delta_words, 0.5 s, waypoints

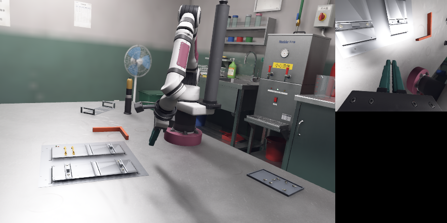R -24 302 850, -21 84 50, -5 -52 85, 4. Camera 376, 2 22 98, 100 -10 0

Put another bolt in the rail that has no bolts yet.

R left 134 down 4 away 64 tipnear 24 cw 10 tipright 14 close 4
